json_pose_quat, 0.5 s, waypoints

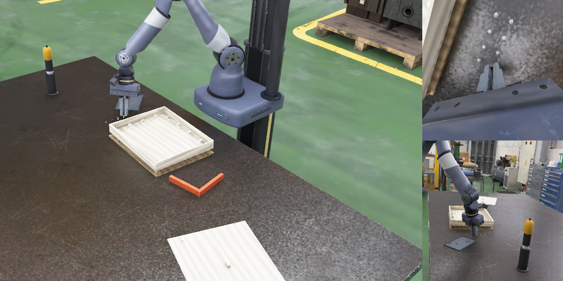R 476 -160 17, 22 19 -96, 64 -77 0, 6. Base. Camera 1514 1369 1062, -60 -59 -54, -73 68 5
{"arm": {"position": [0.476, -0.160, 0.017], "rotation": [0.051, -0.930, -0.338, -0.137], "gripper": 0.006}, "base": [0.000, 0.000, 0.000]}

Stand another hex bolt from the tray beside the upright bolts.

{"arm": {"position": [0.476, -0.160, 0.016], "rotation": [0.051, -0.929, -0.340, -0.137], "gripper": 0.016}}
